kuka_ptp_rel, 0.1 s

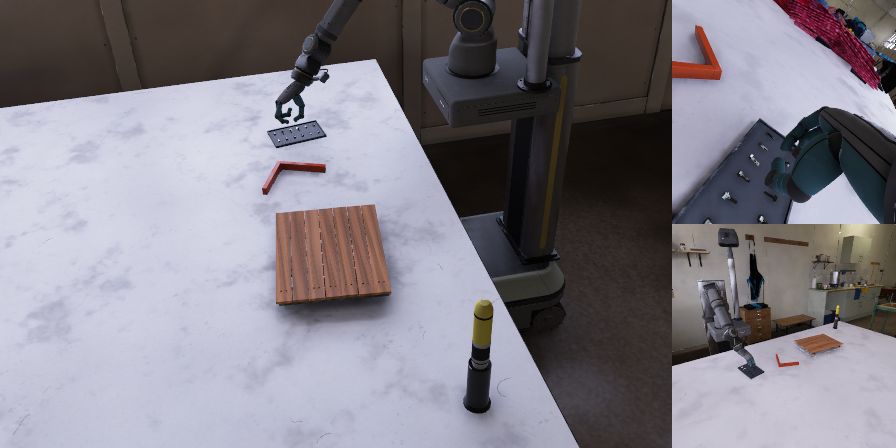R joints 26 49 21 96 53 10 -70, 579 2 801, -4 21 -98, 99 15 0, 5, tips 15 27 91, 15 52 92, 5 37 62. Torso joints 532. Base. Camera 711 1849 1802, -10 -80 -59, -98 17 -6

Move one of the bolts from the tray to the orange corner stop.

PTP_REL {A1 0.19, A2 0.67, A3 0.46, A4 -0.19, A5 0.06, A6 -0.53, A7 -0.41}
GRIP(4.4)
